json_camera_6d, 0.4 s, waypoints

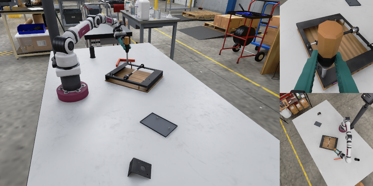R -91 -322 1320, 44 84 -32, -84 27 -46, 30. Camera 575, 1 -86 -52
{"arm": {"position": [-0.091, -0.322, 1.320], "rotation": [0.305, -0.471, -0.828, -0.845, 0.267, -0.463], "gripper": 0.030}}

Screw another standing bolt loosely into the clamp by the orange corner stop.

{"arm": {"position": [-0.088, -0.322, 1.320], "rotation": [0.304, -0.468, -0.830, -0.845, 0.270, -0.462], "gripper": 0.001}}
